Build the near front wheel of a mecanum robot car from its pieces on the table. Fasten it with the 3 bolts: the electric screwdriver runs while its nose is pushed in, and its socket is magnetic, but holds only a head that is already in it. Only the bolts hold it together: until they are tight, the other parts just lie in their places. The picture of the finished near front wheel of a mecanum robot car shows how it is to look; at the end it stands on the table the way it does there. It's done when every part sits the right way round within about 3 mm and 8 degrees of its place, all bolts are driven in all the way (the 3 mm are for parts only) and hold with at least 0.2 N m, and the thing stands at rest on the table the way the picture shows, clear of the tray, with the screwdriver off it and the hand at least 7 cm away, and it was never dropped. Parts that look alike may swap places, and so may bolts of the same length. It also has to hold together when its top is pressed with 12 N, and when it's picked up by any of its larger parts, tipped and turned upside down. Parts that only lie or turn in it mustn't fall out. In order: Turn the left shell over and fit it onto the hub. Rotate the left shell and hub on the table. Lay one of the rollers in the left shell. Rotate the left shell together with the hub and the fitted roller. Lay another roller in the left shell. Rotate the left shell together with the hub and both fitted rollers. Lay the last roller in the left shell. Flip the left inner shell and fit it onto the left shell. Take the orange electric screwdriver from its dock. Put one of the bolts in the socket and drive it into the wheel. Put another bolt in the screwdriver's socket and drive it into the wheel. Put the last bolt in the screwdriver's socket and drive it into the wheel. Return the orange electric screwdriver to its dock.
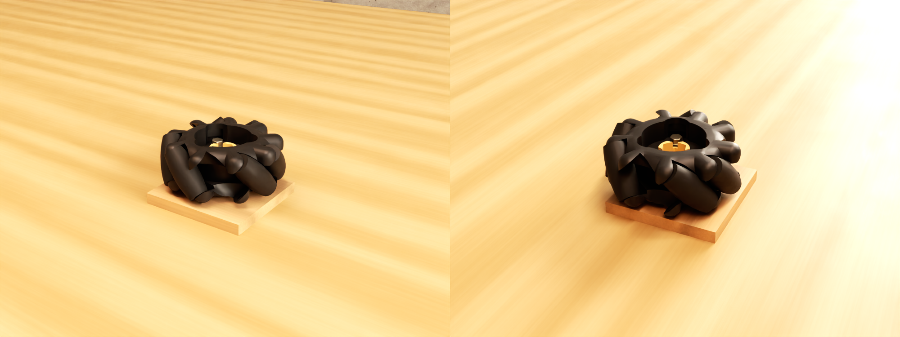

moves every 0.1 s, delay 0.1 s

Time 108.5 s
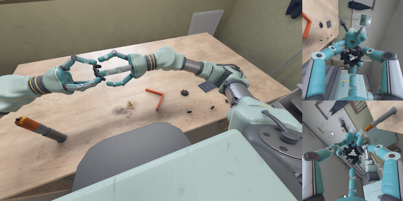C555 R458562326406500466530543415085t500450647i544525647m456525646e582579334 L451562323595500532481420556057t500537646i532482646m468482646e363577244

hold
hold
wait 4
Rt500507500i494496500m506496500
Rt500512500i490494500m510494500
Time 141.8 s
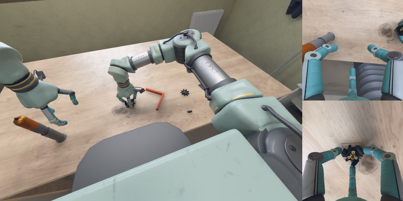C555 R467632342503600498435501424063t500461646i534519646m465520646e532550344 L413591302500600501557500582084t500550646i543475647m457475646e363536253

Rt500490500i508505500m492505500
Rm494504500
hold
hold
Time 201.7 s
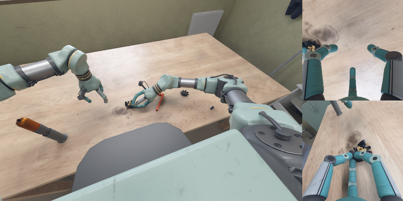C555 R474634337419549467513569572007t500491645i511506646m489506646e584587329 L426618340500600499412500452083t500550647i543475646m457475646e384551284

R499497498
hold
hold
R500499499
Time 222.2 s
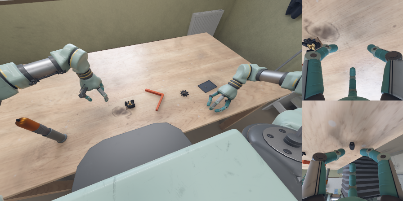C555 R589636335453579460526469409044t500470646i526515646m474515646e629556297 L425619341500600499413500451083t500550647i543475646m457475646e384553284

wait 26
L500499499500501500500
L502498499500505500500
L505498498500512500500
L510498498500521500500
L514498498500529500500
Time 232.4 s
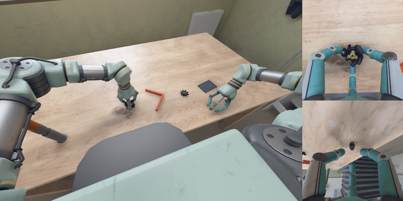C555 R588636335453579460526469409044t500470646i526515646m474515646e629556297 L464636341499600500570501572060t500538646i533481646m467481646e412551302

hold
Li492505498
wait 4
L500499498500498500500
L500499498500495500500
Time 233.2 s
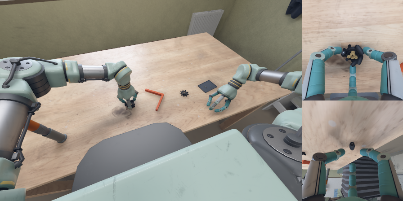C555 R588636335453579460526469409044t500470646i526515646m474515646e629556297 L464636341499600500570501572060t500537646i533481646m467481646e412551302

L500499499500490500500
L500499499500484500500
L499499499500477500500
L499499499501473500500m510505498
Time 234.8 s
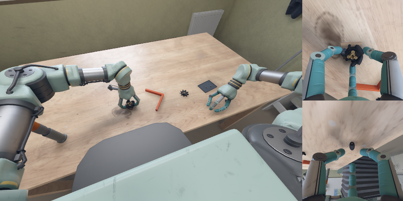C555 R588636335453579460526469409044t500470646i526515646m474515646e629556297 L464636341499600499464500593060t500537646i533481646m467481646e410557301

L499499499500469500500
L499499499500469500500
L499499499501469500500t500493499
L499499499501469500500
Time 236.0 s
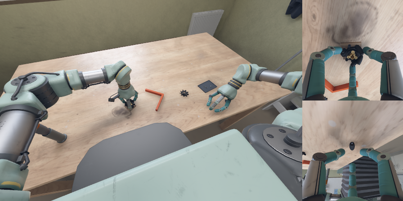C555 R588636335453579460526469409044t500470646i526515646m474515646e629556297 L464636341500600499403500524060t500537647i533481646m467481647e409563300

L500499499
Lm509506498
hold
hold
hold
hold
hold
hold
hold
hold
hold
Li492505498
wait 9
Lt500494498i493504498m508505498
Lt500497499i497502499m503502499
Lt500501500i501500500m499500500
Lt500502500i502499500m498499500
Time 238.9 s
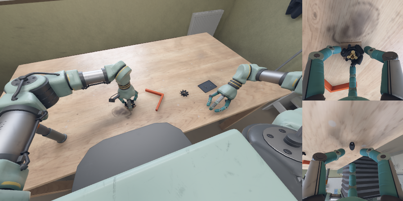C555 R588636335453579460526469409044t500470646i526515646m474515646e629556297 L464636341500600499402500522066t500541647i536480646m464480646e409564300

hold
Lm498498500
hold
hold
hold
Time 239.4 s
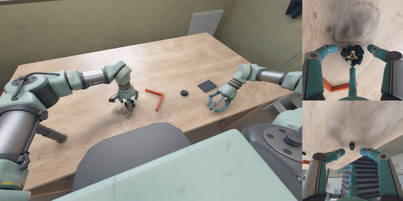C555 R588636335453579460526469409044t500470646i526515646m474515646e629556297 L464636341500600499402500522083t500550647i543475646m457475646e409564300

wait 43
R500495499 L499493499
R500491499501499500500t500501500i499500500m501500500 L499486499
R499489499505494501500t500509500i492496500m508496500 L499477499
R499490499510486502500t500503499i495498499m505498499 L498470498500499500500
R499493499516479503500t500512496i484491494m516491494 L487468498500493500500
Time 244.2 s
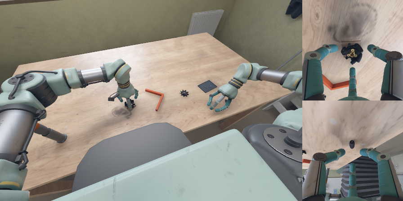C555 R588634334453579460527470409041t500472646i525514646m476514646e629555296 L464633341500600499402500522083t500550647i543475646m457475646e408561300

R499495499520474503500t500521491i474485485m526485485 L471469498500485500500
R499497499521471503500t500525488i471483481m529483481 L451475497500476500500
R498497499521470503500t500519491i479488486m521488486 L438479496500469500500
R499497499520469503500t500511495i485493491m515493491 L430485495500464500500
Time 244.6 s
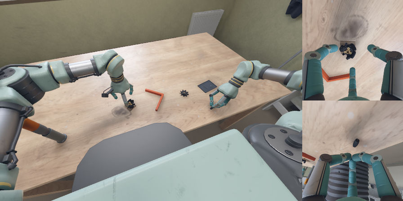C555 R588633335460585465552490415000t500491640i506502638m494502638e631554293 L457623341500600499400500508083t500550647i543475646m457475646e402555297

R499498499520468502500t500508497i488495494m512495494 L428490496500463500500
R500498499519468501500t500489506i511508508m489508508 L434494497500465500500
R500498499518467500500 L443497497500470500500
R500498499517467500500 L461498498500479500500
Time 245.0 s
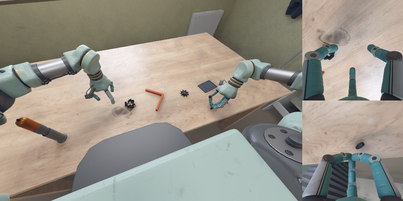C555 R589633335469591473579509440000t500490642i506502640m494502640e632552291 L434619340500600499405500468083t500550647i543475646m457475646e387554287

R500499499516466499500 L478499498
R500499499515466499500m498502501
R499498499515466498500
R499498499514466497500
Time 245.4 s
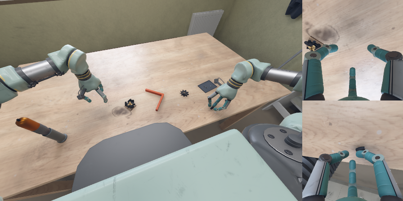C555 R589633335479596480596516477022t500481647i516509646m484509646e633551289 L424619339501600499413500451083t500550647i543475646m457475646e382555283

R499498499513465496500e501503497
R499498499512465495500
R499498499511465495500
R499498499510465494500
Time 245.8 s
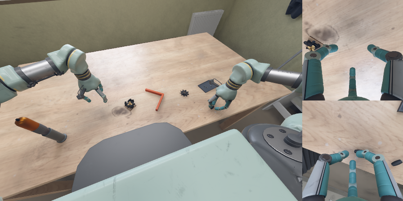C555 R590633336489599489597513519022t500480646i516509646m484510647e634551287 L424619339500600499413500451083t500550647i543475646m457475646e382555283

R500499499509465494500
R504500501507471494500
R510501505505479496500
R514504509503488497500
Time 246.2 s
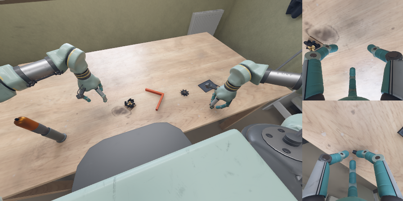C555 R590632336498600497583504556022t500480646i516509646m484510647e634550286 L424618339500600499413500451083t500550647i543475646m457475646e382554283

R517506511
R514507509
R509506506
R504504503
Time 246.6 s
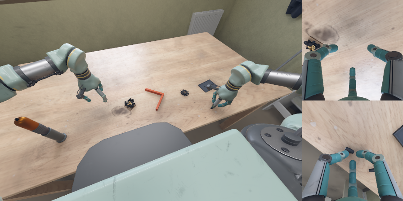C555 R595634340500600499577500564022t500480646i516509646m484510647e634550287 L424618339500600499413500451083t500550647i543475646m457475646e382554283

R500503500
R498501501
R497500502
R496499503
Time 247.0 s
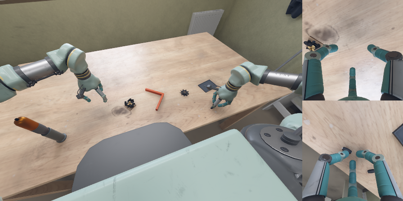C555 R596636341500600499577500564022t500481646i516509646m484510647e634550287 L424618339500600499413500451083t500550647i543475646m457475646e382554283

R495499504
hold
hold
R499497500
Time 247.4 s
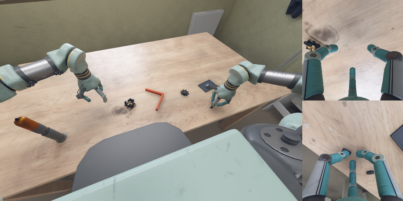C555 R595636342500600499577500564022t500481646i516509646m484510647e633551289 L424618339500600499413500451083t500550647i543475646m457475646e382554283

R499496499
R498494498t500500501
R496494496
R492495492
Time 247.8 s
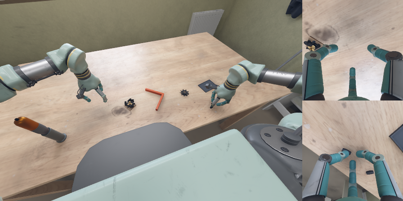C555 R595635342500600499577500564022t500481647i516509646m484510647e633551289 L424618339500600499413500451083t500550647i543475646m457475646e382554283

R489497488
R487500486
R487501486t500500499
R490503489
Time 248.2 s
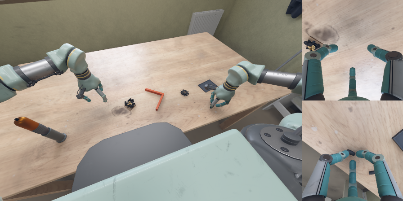C555 R592635339500600500577500564022t500481647i516509646m484510647e633551288 L424618339500600499413500451083t500550647i543475646m457475646e382554283

R494504493
R497504497
hold
hold
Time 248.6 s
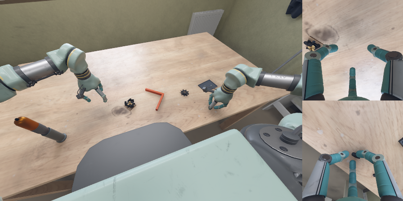C555 R589636337500600500577500564022t500481646i516509646m484510647e633551289 L424618339500600499413500451083t500550647i543475646m457475646e382554283

hold
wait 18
R499500499
R499502499
R499504499500499500500
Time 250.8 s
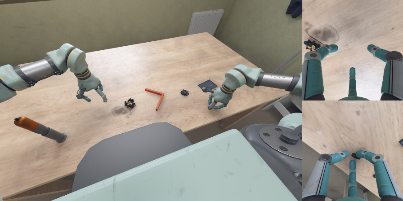C555 R589637337500600500577500564022t500481646i516509646m484510647e633551289 L424618339500600499413500451083t500550647i543475646m457475646e382554283

R499505499
R499505499
R499505499
R499504499
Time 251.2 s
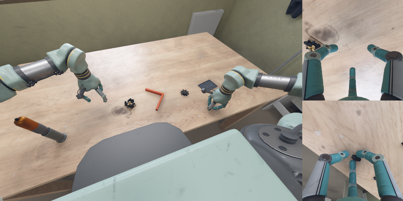C555 R589639337500600499576500565022t500481646i516509646m484510647e633552289 L424618339500600499413500451083t500550647i543475646m457475646e382554283

R499498499
hold
hold
hold
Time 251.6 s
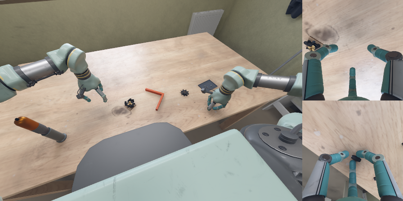C555 R589639337500600499576500565022t500481646i516509646m483510647e633552290 L424618339500600499413500451083t500550647i543475646m457475646e382554283

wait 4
R500499498t500504500i496498500m505497500
hold
Rt500504500i496498500
Rt500504500i496498500m505497499
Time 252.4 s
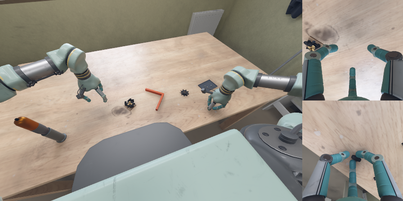C555 R589639337500600499576500565017t500484646i514508647m486508647e633552290 L424618339500600499413500451083t500550647i543475646m457475646e382554283

Rt500504500i498499500
Rt500501499i497498498m503498498
Rt500503498i493496496m507496496
Rt500503497i492495495m508496495
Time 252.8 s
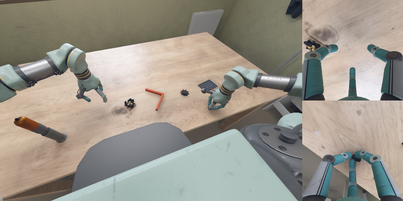C555 R589639337500600500576500565011t500488646i513507647m488506647e633552290 L424618339500600499413500451083t500550647i543475646m457475646e382554283

Rt500503498
Rt500502499
Ri492498497
hold
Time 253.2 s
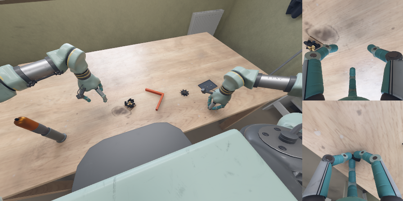C555 R589639337500600499576500565008t500489644i512505646m489504645e633552290 L424618339500600499413500451083t500550647i543475646m457475646e382554283

Rm507498497
R499499499i492498496
hold
hold
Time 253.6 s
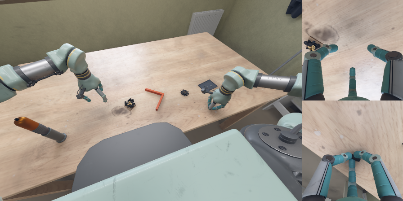C555 R589639337500600499576500565008t500489644i512505646m489504645e633552290 L424618339500600499413500451083t500550647i543475646m457475646e382554283

R500499499
hold
hold
hold
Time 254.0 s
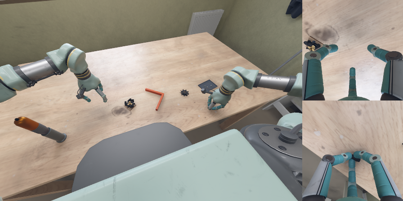C555 R589639337500600499576500565008t500489644i512505646m489504645e633552290 L424618339500600499413500451083t500550647i543475646m457475646e382554283

Ri492499497
hold
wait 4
Rm508499497
hold
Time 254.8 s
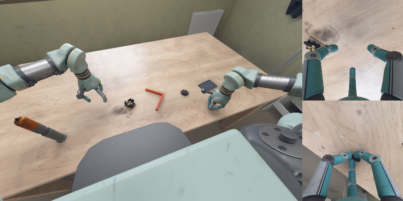C555 R589639337500600499576500565008t500489644i512505646m489504645e633552290 L424618339500600499413500451083t500550647i543475646m457475646e382554283

hold
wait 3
Ri492499496
hold
hold
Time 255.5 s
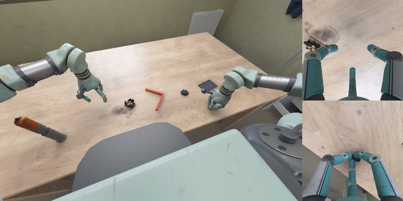C555 R589639337500600499576500565008t500489644i512505646m489504646e633552290 L424618339500600499413500451083t500550647i543475646m457475646e382554283

hold
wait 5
Rt500501500
hold
hold
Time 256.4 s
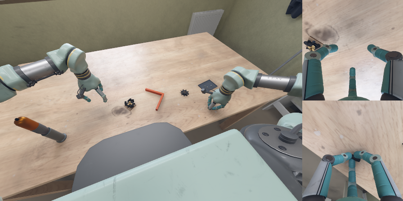C555 R589639337500600499576500565008t500489645i512505645m489504646e633552290 L424618339500600499413500451083t500550647i543475646m457475646e382554283

hold
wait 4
R500497499
R500494500
R500488499
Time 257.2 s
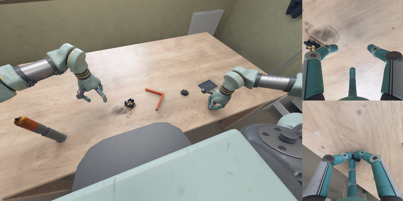C555 R589639337500600499576500565008t500489645i512505645m489504646e633552290 L424618339500600499413500451083t500550647i543475646m457475646e382554283

R499482499
R495477499500499501500
R490474499499499503500
R478475500498498506500
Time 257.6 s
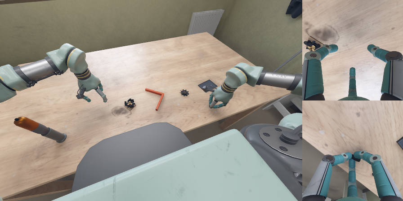C555 R588633337500600499576501565008t500489645i512505646m489505646e633551288 L424618339500600499413500451083t500550647i543475646m457475646e382554283

R466477500497497509500
R453479501496495512500
R444481500494494514500
R437483500494494516500
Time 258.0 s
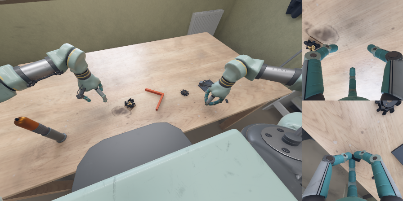C555 R577626337490599495573511568008t500489645i512505646m489505646e632551291 L424618339500600499413500451083t500550647i543475646m457475646e382554283

R434486500494494517500
R433487500494494518500
R433489501494494518500
R434491501495494518500
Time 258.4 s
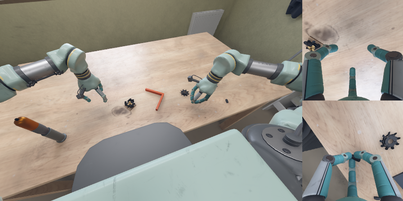C555 R555622337472595487564529571008t500489645i512505646m489505646e627555300 L424618339500600499413500451083t500550647i543475646m457475646e382554283

R434493501495494518500e475516533
R434495501495495518500
R433497501496495518500
R433500501496495518500
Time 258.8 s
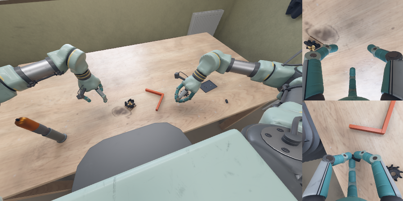C555 R532620337454586478551546573008t500489645i512505646m489505646e619561311 L424619339500600499413500451083t500550647i543475646m457475646e382554283

R433502501496495519500
R434505501496495519500
R434507501497496519500e463531524
R435509501497496519500
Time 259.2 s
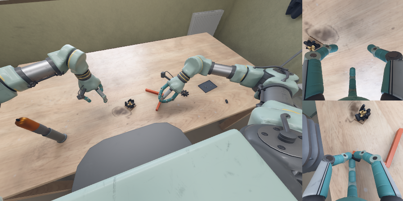C555 R510622337439574471536559573008t500489645i512505645m489505646e609571320 L424619339500600499413500451083t500550647i543475646m457475646e382555283

R435510501498496519500
R437511501498497518500
R440512500498497517500m509499496
R449513500498498515500
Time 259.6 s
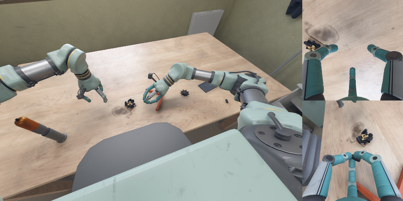C555 R488625338427558465519567572008t500489645i512505645m489505646e596582326 L424619339500600499413500451083t500550647i543475646m457475646e383554283

R459515500499498512500t500501499
R473515500499499508500
R485515499
R494513499
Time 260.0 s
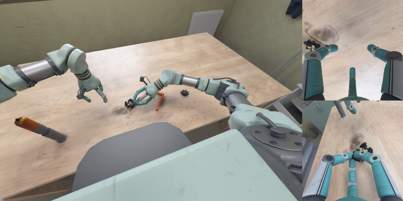C555 R475630338421547462508570570008t500489644i512505646m489505646e584592327 L425619339500600499413500451083t500550647i543475646m457475646e383554283

R498510499
hold
R500502499
R500500499501500500500
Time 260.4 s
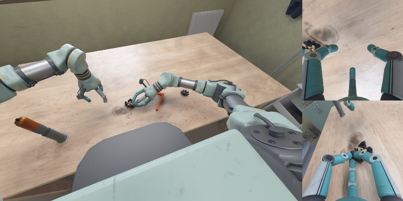C555 R474633338420547462508571570008t500489644i512505646m489505646e582595327 L425619339500600499413500451083t500550647i543475646m457475646e383554283

hold
hold
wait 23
R499501498500501499500i491499496
R498502498
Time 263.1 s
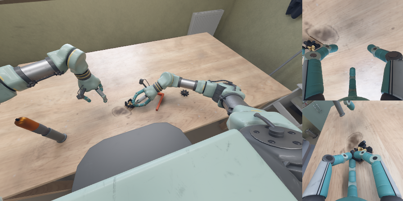C555 R474633338420547463508570571008t500489644i512505646m489505646e582595327 L425619339500600499413500451083t500550647i543475646m457475646e383554283

R497503497499502499500
R498502498
R499502499500501499500
hold
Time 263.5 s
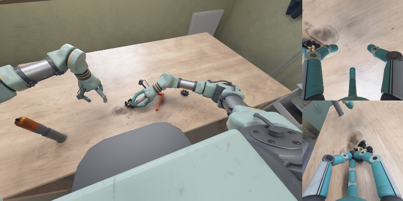C555 R473634338420547464510571570008t500489644i512506646m489505646e582595327 L425619339500600499413500451083t500550647i543475646m457475646e383554283

R500500500
R500500500
hold
R501500500
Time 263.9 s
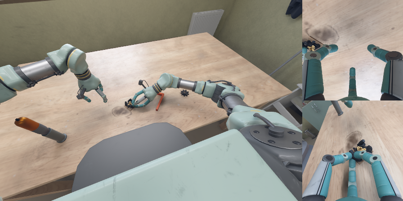C555 R473635338420548464511570570008t500489644i512506646m489505646e582595327 L425619339500600499413500451083t500550647i543475646m457475646e383554283

hold
hold
hold
hold
